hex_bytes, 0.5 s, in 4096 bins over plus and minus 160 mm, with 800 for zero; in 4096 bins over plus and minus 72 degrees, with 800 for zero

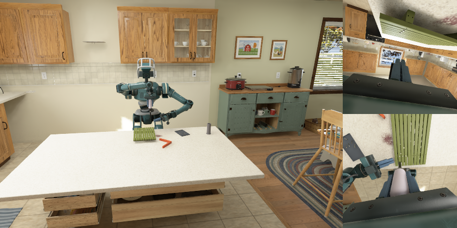R -209 522 2053, 0 100 -1, -95 0 -31, 33. L -166 682 2051, -91 22 -36, 36 -2 -93, 2. Base. Camera 1568, 0 29 96, 100 0 0

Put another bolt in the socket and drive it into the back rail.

8847419E1800800800FCB9C2A13A959B7AB48C9FFF800800800
